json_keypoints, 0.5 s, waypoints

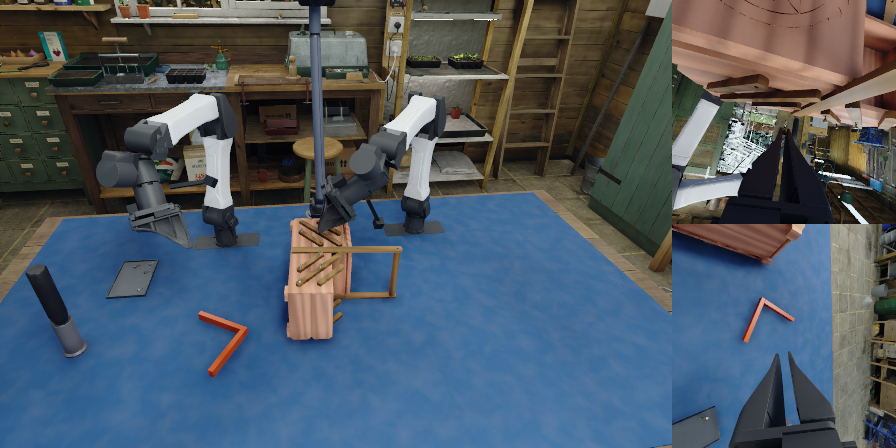R 363 -335 215, 58 25 -78, 78 11 62, 12. L 312 -33 198, -1 -83 -56, 100 -1 0, 6. Camera 1113 -134 744, -82 14 -55, 15 99 2
{"right": {"points": [293.0, -364.2, 308.4, 350.3, -336.2, 205.5, 375.2, -332.8, 225.2]}, "left": {"points": [313.0, 66.7, 264.4, 325.0, -33.2, 197.8, 299.1, -33.0, 197.9]}}

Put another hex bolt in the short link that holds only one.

{"right": {"points": [230.3, -423.5, 257.1, 295.3, -422.7, 155.0, 317.3, -409.6, 174.2]}, "left": {"points": [316.5, 67.1, 256.5, 327.2, -33.4, 191.0, 307.2, -33.4, 190.9]}}
